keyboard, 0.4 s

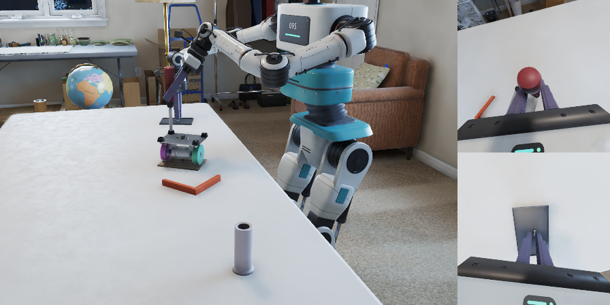R -233 542 1972, 0 100 -1, 22 1 97, 13. L -212 344 1502, -58 81 -8, -13 0 99, 30. Base. Camera 572, 0 34 94, 100 0 0

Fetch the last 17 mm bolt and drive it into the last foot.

R> a1 f5 L> x30
